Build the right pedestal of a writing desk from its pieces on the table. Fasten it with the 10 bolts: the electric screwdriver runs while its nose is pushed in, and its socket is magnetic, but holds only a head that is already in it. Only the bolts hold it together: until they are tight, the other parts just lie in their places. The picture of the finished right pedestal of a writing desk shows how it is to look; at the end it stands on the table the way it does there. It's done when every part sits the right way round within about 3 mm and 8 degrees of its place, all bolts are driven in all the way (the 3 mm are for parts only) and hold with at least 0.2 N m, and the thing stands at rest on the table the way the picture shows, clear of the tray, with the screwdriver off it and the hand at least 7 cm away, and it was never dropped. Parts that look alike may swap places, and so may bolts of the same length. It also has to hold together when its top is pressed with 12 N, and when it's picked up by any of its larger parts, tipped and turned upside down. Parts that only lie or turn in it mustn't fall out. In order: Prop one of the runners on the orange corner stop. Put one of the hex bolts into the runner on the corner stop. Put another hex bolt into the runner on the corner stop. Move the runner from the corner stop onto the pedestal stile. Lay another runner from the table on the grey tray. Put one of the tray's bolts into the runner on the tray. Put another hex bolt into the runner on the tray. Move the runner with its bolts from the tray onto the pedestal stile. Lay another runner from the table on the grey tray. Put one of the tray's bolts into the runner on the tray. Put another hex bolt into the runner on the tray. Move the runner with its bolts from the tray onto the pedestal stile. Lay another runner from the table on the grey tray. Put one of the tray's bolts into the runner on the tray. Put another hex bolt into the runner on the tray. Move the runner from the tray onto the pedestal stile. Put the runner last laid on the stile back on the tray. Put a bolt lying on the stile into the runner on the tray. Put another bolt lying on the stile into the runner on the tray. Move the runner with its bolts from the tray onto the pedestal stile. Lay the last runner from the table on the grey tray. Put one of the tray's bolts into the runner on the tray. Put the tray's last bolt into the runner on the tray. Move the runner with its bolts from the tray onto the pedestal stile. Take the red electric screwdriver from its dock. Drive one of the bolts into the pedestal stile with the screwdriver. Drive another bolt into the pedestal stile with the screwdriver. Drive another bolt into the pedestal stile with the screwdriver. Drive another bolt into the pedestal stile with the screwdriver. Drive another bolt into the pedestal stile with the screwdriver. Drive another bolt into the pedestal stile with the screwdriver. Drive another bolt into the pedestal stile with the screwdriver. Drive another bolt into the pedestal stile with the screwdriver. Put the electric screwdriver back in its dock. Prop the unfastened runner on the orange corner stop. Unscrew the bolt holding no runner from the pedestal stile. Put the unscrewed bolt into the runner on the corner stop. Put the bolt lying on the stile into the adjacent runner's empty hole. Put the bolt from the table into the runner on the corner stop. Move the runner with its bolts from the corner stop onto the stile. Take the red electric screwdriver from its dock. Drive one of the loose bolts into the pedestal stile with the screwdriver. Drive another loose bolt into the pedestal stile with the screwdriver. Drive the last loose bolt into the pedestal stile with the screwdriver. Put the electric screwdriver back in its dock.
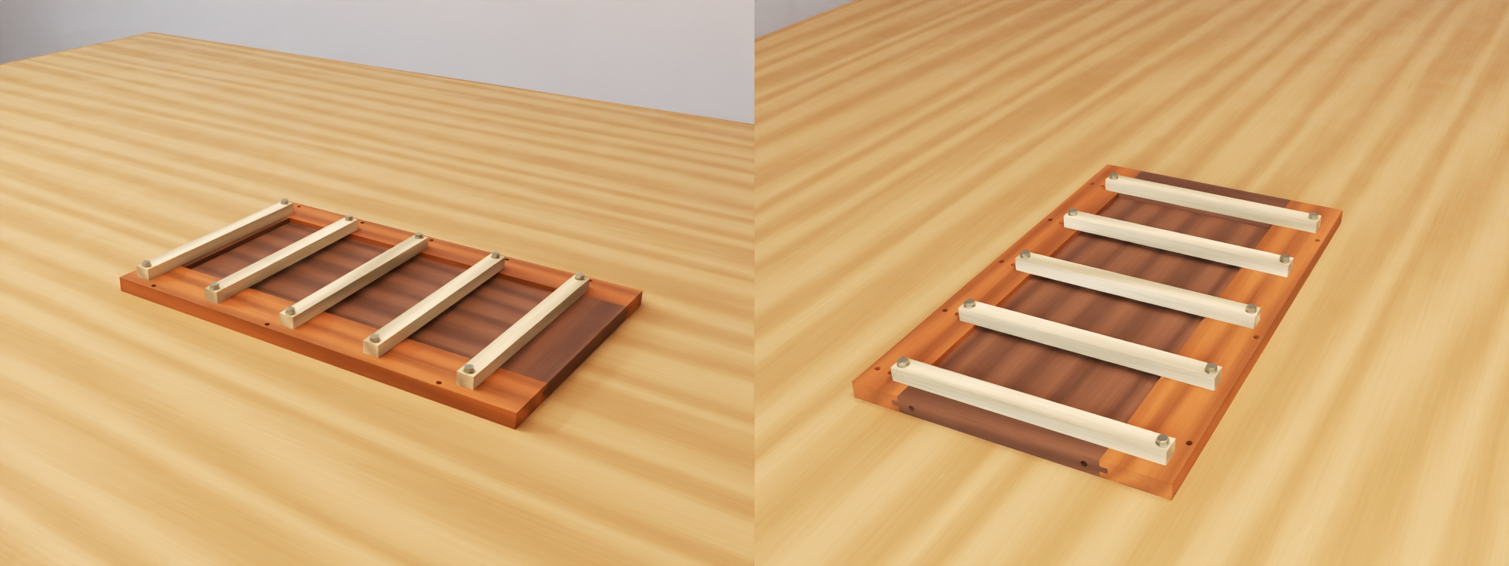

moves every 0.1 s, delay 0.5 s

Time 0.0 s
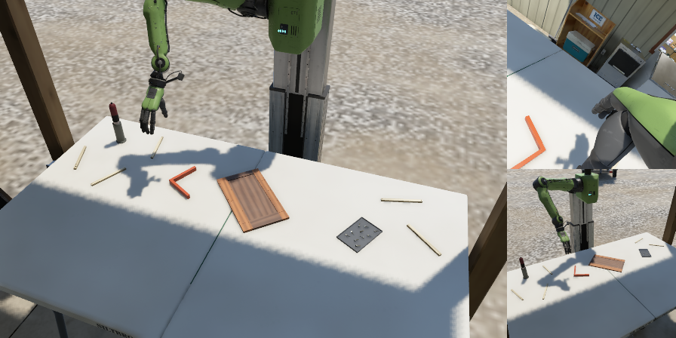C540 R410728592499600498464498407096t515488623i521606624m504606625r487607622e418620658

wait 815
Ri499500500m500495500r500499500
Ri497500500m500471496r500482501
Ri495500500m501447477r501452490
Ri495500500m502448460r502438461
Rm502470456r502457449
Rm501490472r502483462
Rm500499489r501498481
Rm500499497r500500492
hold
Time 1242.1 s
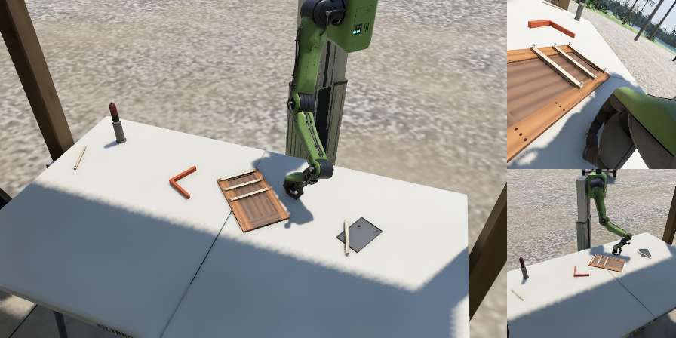C540 R539795558489599494440498580000t518539606i519551607m507543569r490541561e549717606

R500504500
R501505500t500502499
R501503500
R500501500t500503499
hold
Ri500498499
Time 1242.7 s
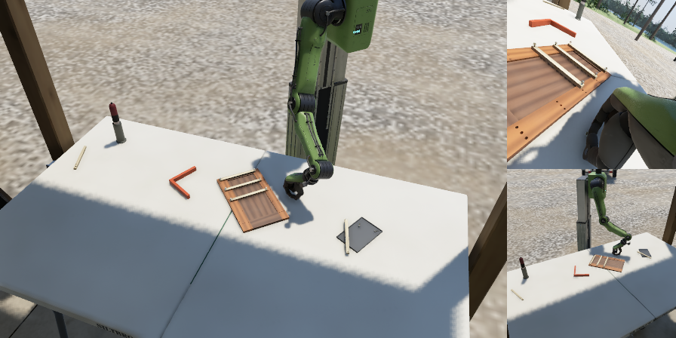C540 R539795558489599494440498580000t518539606i519551608m507543569r490541561e550717606

hold
hold
R500500500
R500501500
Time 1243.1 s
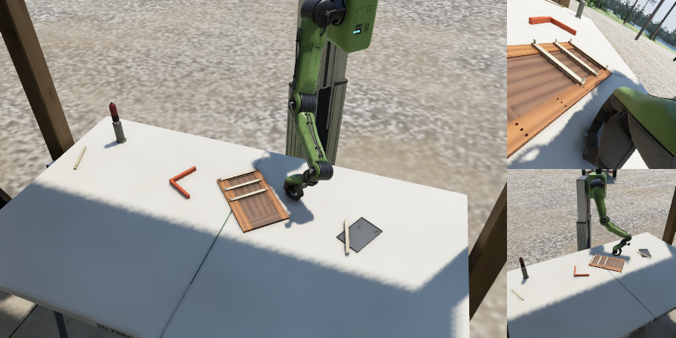C540 R539796558489599494440499580000t518540606i519551608m507543569r490541561e550717606

hold
R500501500
R500501500499500500500
R500501500
R500501500
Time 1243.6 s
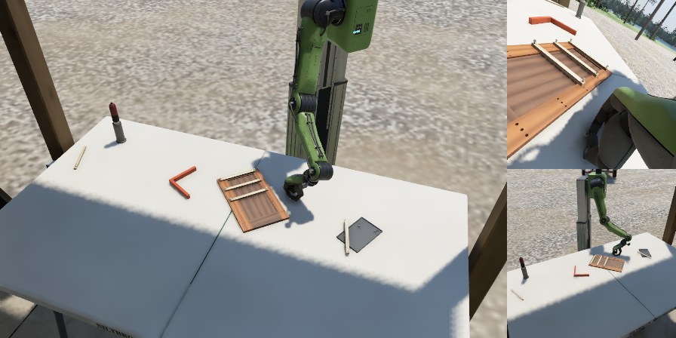C540 R539797558489599494440499580000t518540606i519551608m507543569r490541561e550717605

R500500500
hold
hold
hold
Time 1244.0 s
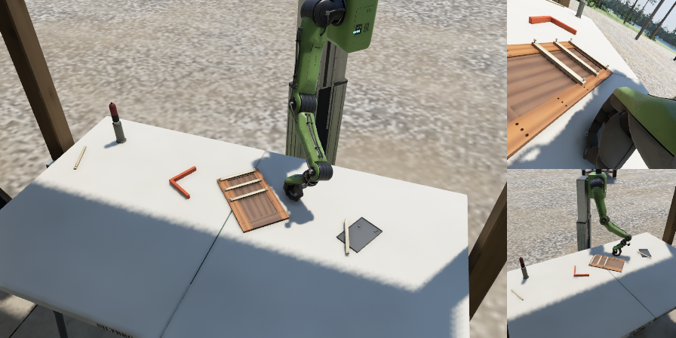C540 R539797558489599493440499580000t517540606i519551608m507543569r490541561e550717606

hold
hold
hold
R501500500
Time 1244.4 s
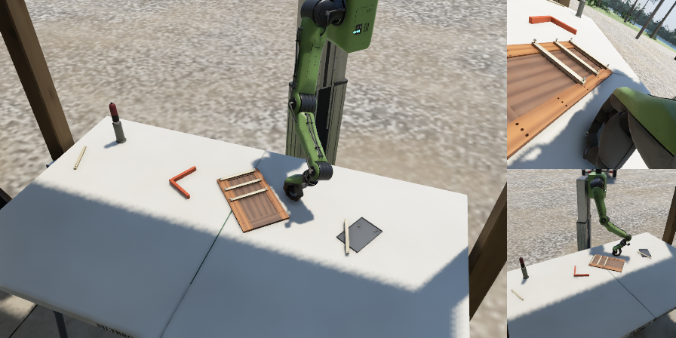C540 R539797558489599493440499580000t517540606i519551608m507543569r490541561e550717606

hold
hold
hold
hold
hold
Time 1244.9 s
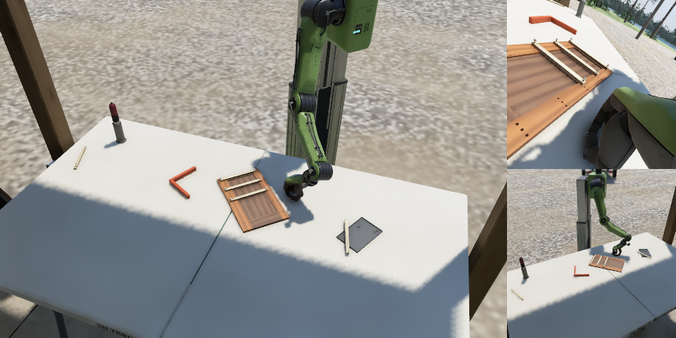C540 R539797558489599493440499580000t517540606i519551608m507543569r490541561e550717606

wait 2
Rt500503498
hold
R500500500501500500500t500501500i500499500
Rt500499500i500501500
Rt500498500i500502500
Rt500496500i500503500
Rt500495500i499505500
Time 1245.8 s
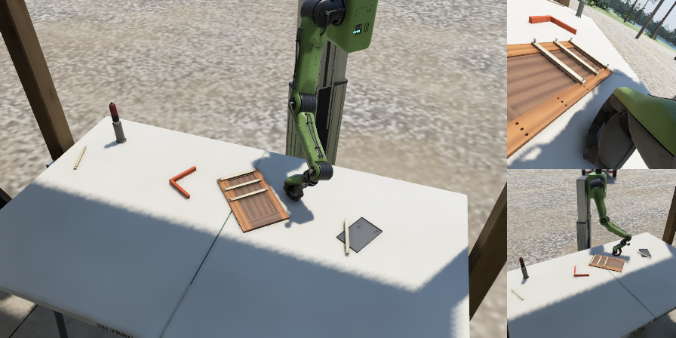C540 R539797558489599493440499580000t517540606i519551608m507543569r490541561e550717606

Rt500498500i499506500m500500503r500499502
Rm500500502r500499504
Rt500499500m500500502r500499504
Ri500502500m500500502
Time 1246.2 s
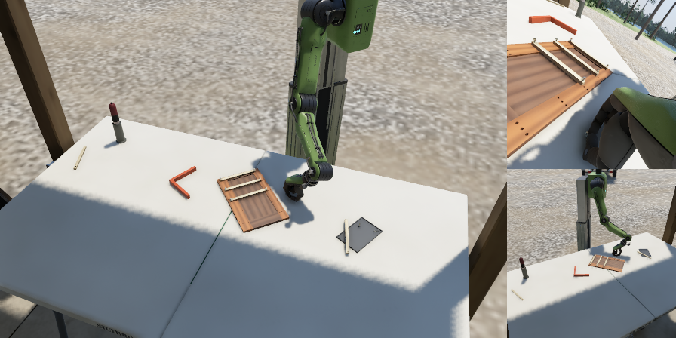C540 R539797558489599494440499580000t517538606i519552608m507543569r490541561e550717605

hold
R500498500m500500502r500500501
R500496500m500500502
R500493500
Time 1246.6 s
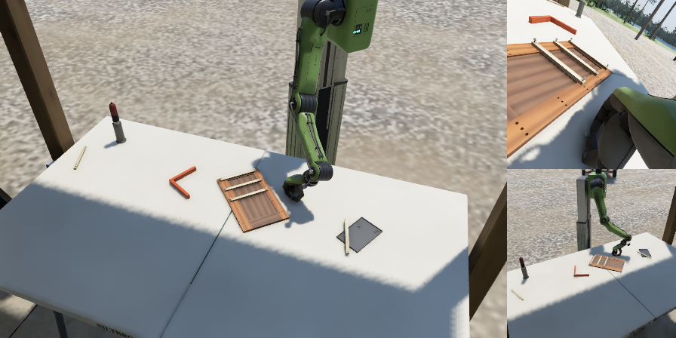C540 R539797558489599494440499580000t517535606i518558608m507543571r490540564e550717605

R500489500500499501500
R500486501
R500483501501500501500
R501487501501500501500
hold
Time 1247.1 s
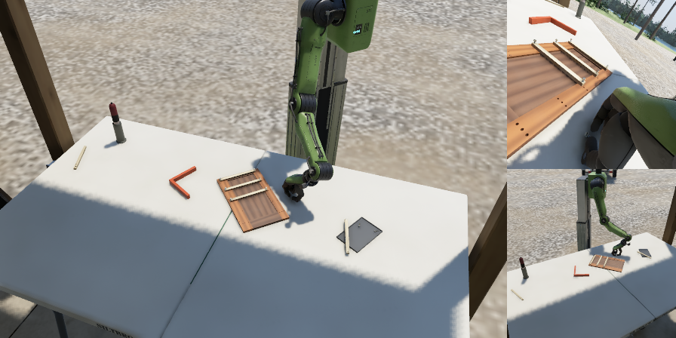C540 R539796558489599494440499580002t517534606i518560608m507543574r490540566e550717606

hold
R500500500
hold
hold
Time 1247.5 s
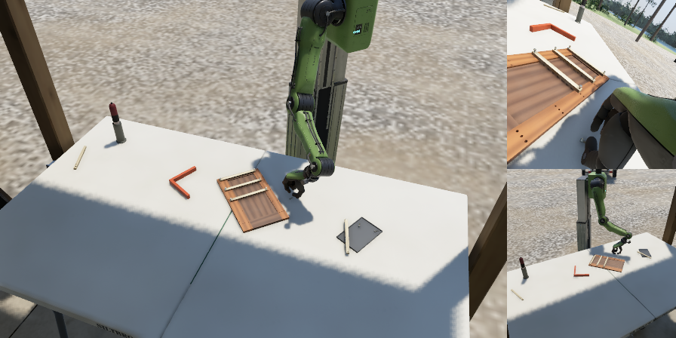C540 R539789558488599494439497580003t517534606i518560608m507543574r490540566e548718608

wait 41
R499498499
R497492495500499500500
R494487489499498500500
R489484479495495499500
R485484471492491498500
R483490469491488498500
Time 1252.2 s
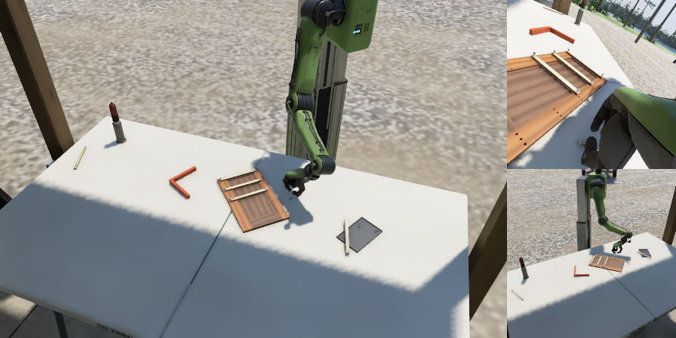C540 R539789558487599494439497579003t517534606i518560608m507543574r490540566e547718608

R483495469490486497500
R484498471489485498500
R485500472489486498500
R485501473489486499500
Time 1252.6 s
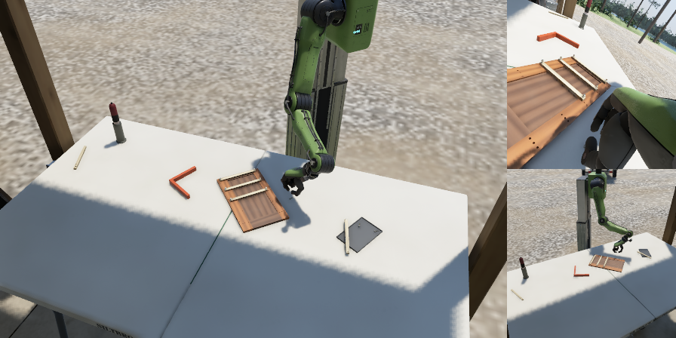C540 R536783551488599489435501576003t517534606i518560608m507543574r490540566e543716606

R487501474489485499500
R487500475490486499500
R488499478491488500500
R491499484493491500500
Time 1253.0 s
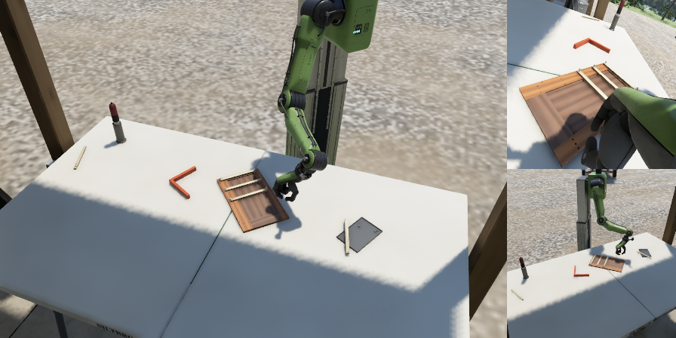C540 R529781537496596473421514559003t517534606i518560608m507543574r490540566e537714605

R495499490496494500500
R497499495498497500500
hold
hold
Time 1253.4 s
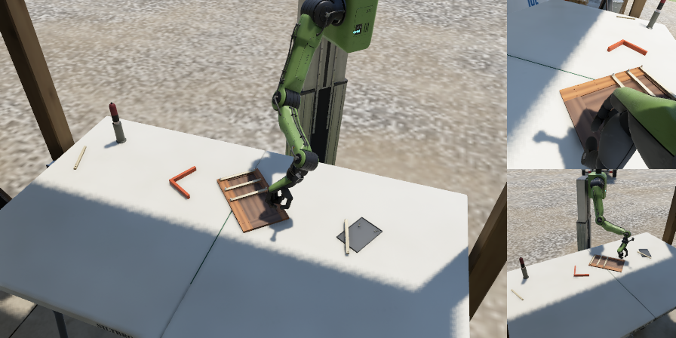C540 R523782524505591459411522539003t517534606i518560608m507543574r490540566e533712605

hold
hold
R501500500 B500500503
R505499498500499499500 B502500513
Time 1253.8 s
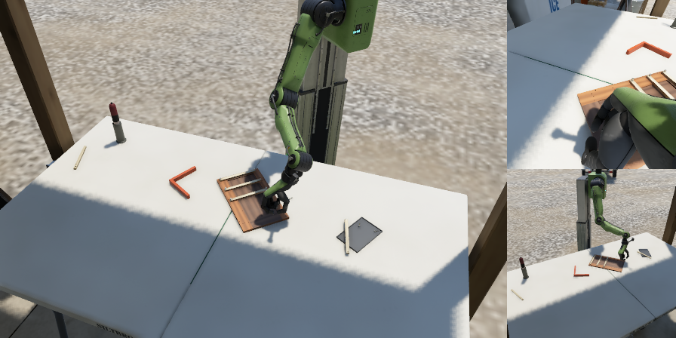C540 R521781520508589454408524530003t517534606i518560608m507543574r490540566e531712605

R515498493500497498500 B505500530
R526497488501494497500 B507500547
R533498488501493496500 B509500559
R531498491501493496500 B510501566
R522498495501495497500 B510501567
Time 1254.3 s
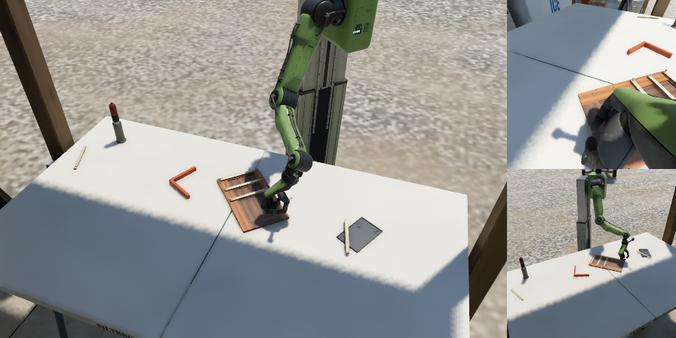C540 R524781519509589454407525529002t517534606i518560608m507543574r490540566e533712604

R512498499 B509501562
R498499502500500500500 B508500552
R486501502499503501500 B506500538
R475502501498505502500 B503500521
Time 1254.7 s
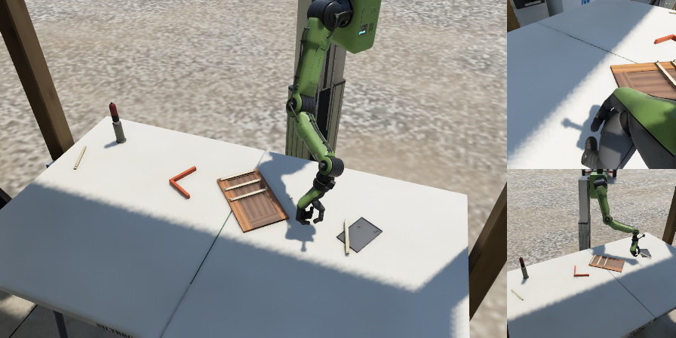C540 R565780504525588460404529505002t517534606i518560608m507543574r490540566e554712591

R468502501498507503500
R467502502498507503500
R474502502498505503500
R486502501499503502500
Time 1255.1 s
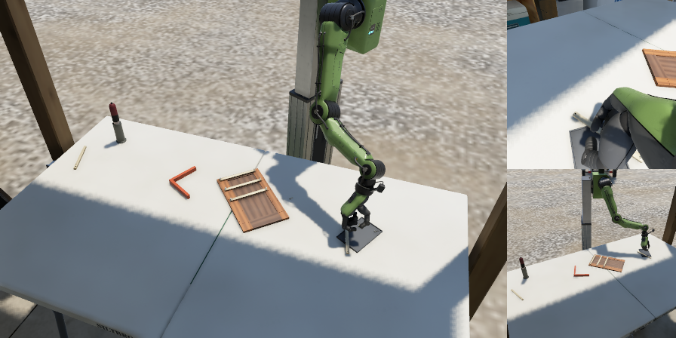C540 R595780499531588465405529490002t517534606i518560608m507543574r490540566e570712583

hold
hold
hold
hold
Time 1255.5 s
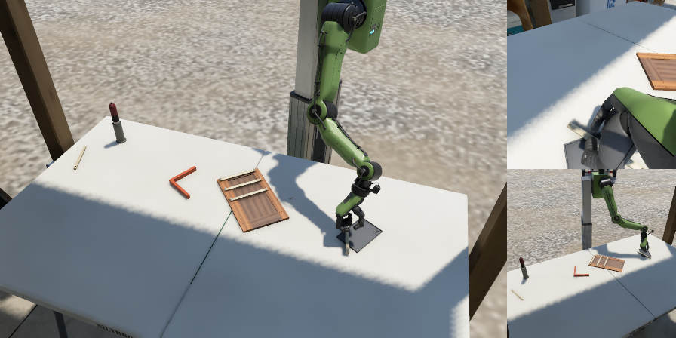C540 R584781499524588460403525496002t517534606i518560608m507543574r490540566e564712583

hold
hold
R500500500500500500500
hold
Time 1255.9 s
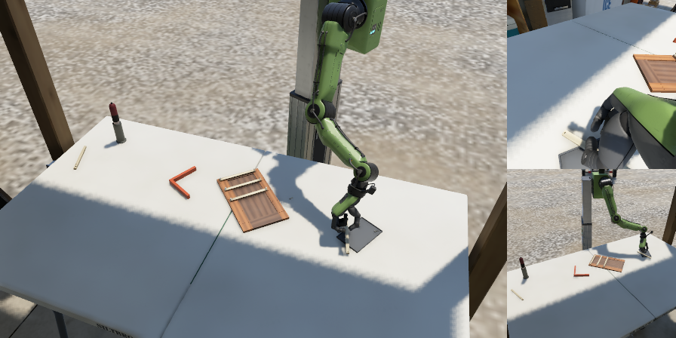C540 R583781499523589460403524498002t517534606i518560608m507543574r490540566e564712583

hold
R498500502500498501500
R496499504500495502500
R493499507500491503500
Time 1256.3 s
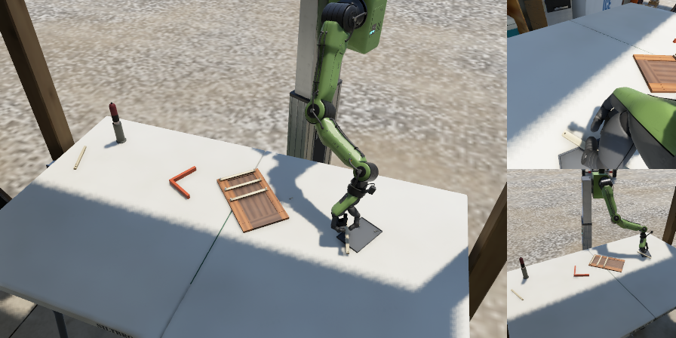C540 R583781499523589460403524498002t517534606i518560608m507543574r490540566e564712583

R490500509500488504500
R488501510499486505500
R487501510499484505500
R488500510498483504500
R489500511498483504500
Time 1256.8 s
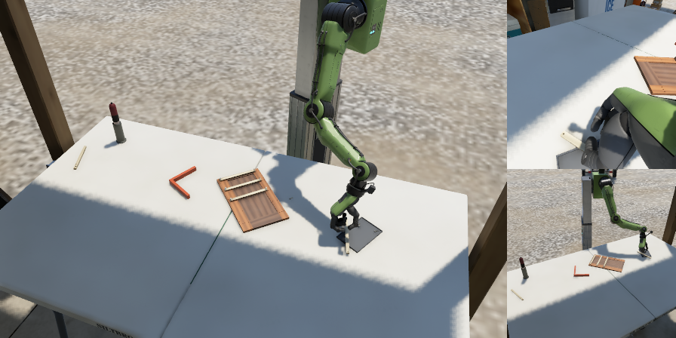C540 R582781500523589461403522493002t517534606i518560608m507543574r490540566e560712585

R489500511498483504500
R490500510498482503500
R490500510498482503500
R490500510498483504500
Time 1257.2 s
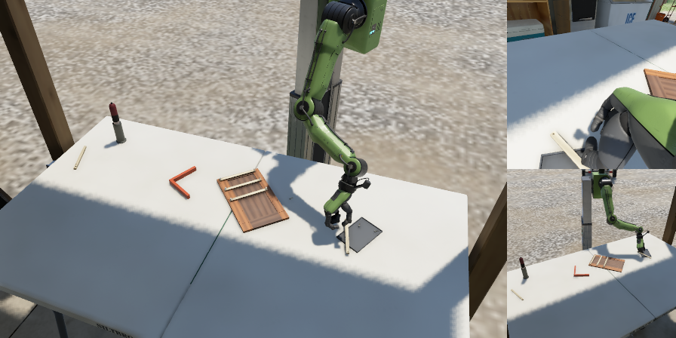C540 R577781504525590465405516474002t517534606i518560608m507543574r490540566e552711589

R490500509499483504500
R491501509499483504500
R491501510499483503500
R490500510499483503500
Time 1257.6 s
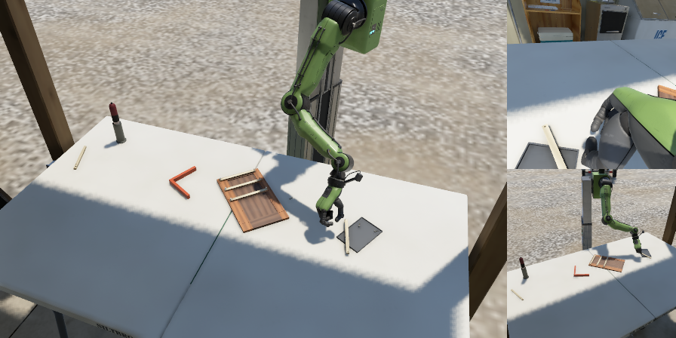C540 R572781509529591469416508446002t517534606i518560608m507543574r490540566e538707595

R490500510499482503500
R490500510499482504500
R490500511500483504500
R490499512500483503500
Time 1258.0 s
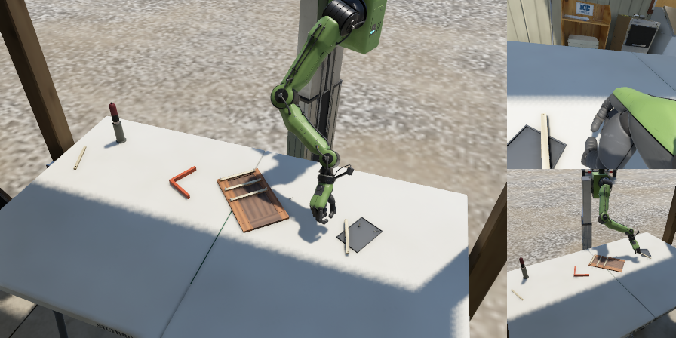C540 R568781513530592476432503426002t517534606i518560608m507543574r490540566e529702597

R489499512500483503500
R489500512500482503500
R489500513500482502500
R489500513500483502500
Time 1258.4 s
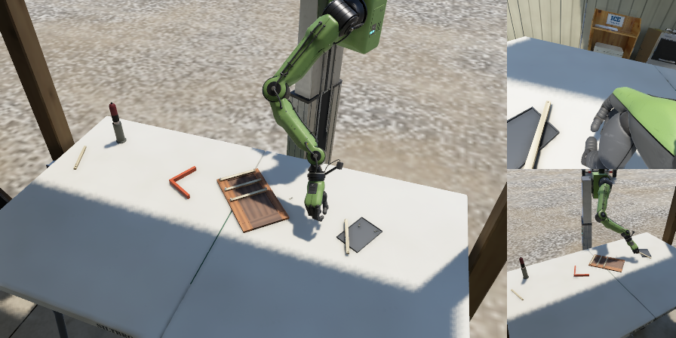C540 R563781517531594483454498411002t517534606i518560608m507543574r490540566e521695598

R489501513500483502500
R488500514500482501500
R487500516501482501500
R486500517500483501500
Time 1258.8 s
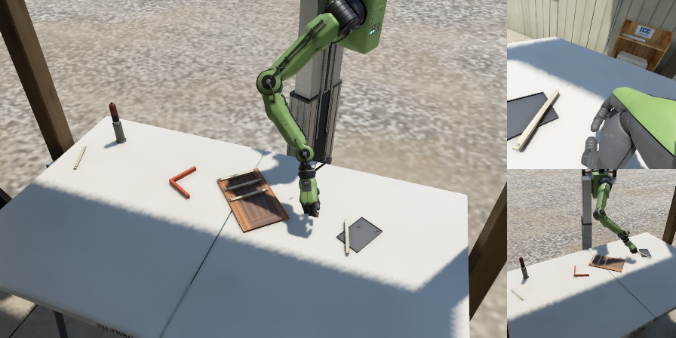C540 R559781523530595491480497402002t517534606i518560608m507543574r490540566e516688597

R485501519500483500500
R484501521500482500500
R482503524499482501500
R481505527498483502500
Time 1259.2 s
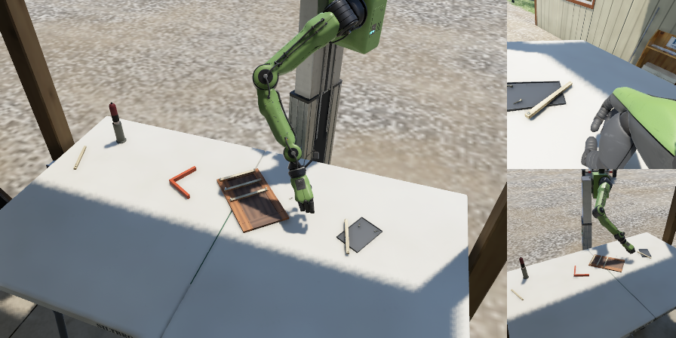C540 R554782529529596499507497400002t517534606i518560608m507543574r490540566e512682597

R480509529497485502500
R479513530496488503500
R482514525496493503500
R488513516497497502500
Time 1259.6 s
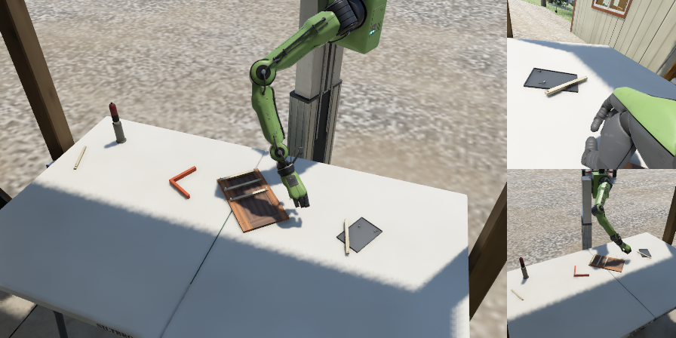C540 R548782538527596506533497406002t517534606i518560608m507543574r490540566e510678598

R494508508
hold
hold
hold
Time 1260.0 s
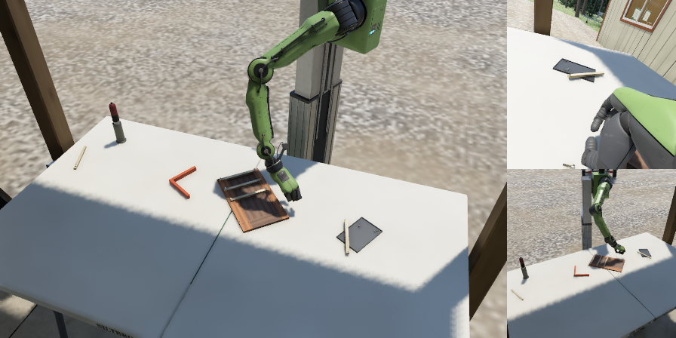C540 R540786549523597507551494414002t517534606i518560608m507543574r490540566e509680603

hold
hold
R500500500500500500500
hold
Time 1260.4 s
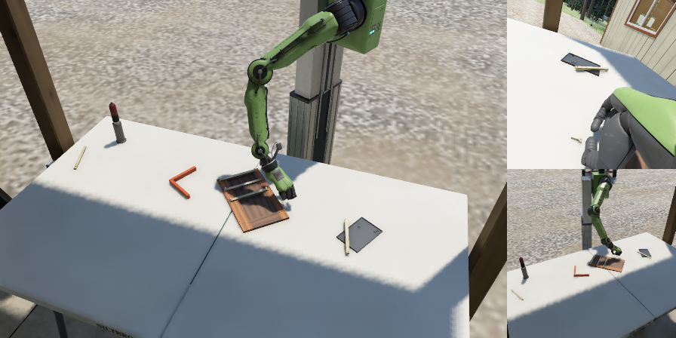C540 R536790553521598505553493415002t517534606i518560608m507543574r490540566e509683607

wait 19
R501500500
R503503501500501502500
R505506503500502504500
R507510504499502503500
R509512505497502501500
R507511504
R503508502498501501500
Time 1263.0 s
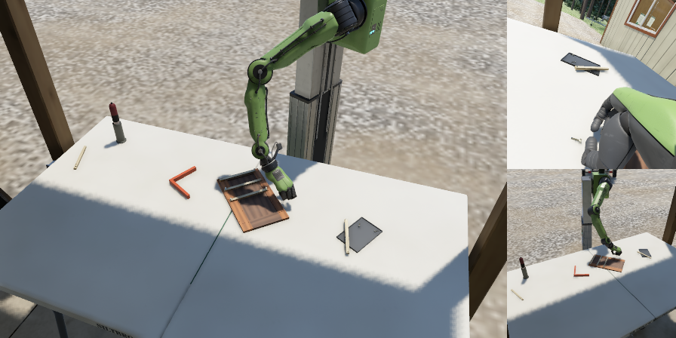C540 R537790553520598504552493415002t517534606i518560608m507543574r490540566e509683607

R501505501
hold
hold
R500500500
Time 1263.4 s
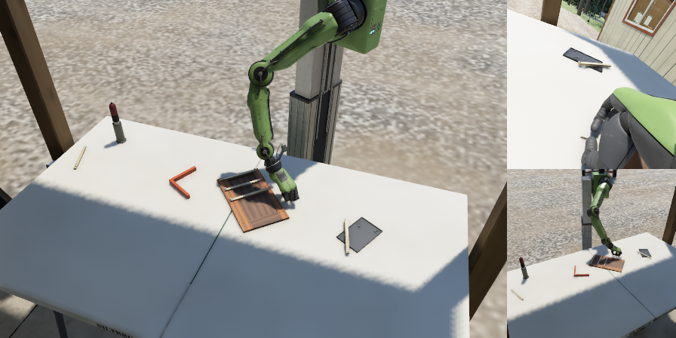C540 R540795555518598501550492414002t517534606i518560608m507543574r490540566e511688611

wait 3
R500501500
hold
R500501500
R500501500500500500500
R500501500
R500501500499500500500
